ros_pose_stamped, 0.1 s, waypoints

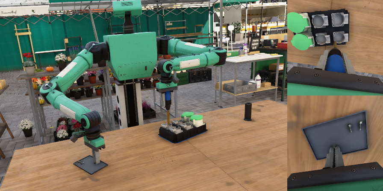R 619 -369 15, 0 0 -100, -92 -40 0, 3. L 470 75 187, 1 0 -100, 0 -100 0, 36. Base. Camera 1671 -445 600, -92 29 -27, 32 94 -7
right_pose: {position: {x: 0.6186, y: -0.3688, z: 0.0150}, orientation: {x: -0.838, y: 0.546, z: -0.001, w: 0.001}}
right_gripper: {position: 0.0028}
left_pose: {position: {x: 0.4702, y: 0.0754, z: 0.1869}, orientation: {x: -1.000, y: 0.000, z: -0.004, w: 0.002}}
left_gripper: {position: 0.0358}
base: {forward: 0.0000, left: 0.0000, turn_left: 0.000}

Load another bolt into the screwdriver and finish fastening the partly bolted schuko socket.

right_pose: {position: {x: 0.6181, y: -0.3690, z: 0.0136}, orientation: {x: -0.834, y: 0.552, z: 0.001, w: 0.000}}
right_gripper: {position: 0.0000}
left_pose: {position: {x: 0.4713, y: 0.0762, z: 0.1813}, orientation: {x: -1.000, y: 0.000, z: -0.001, w: 0.000}}
left_gripper: {position: 0.0000}
base: {forward: 0.0001, left: -0.0011, turn_left: 0.000}
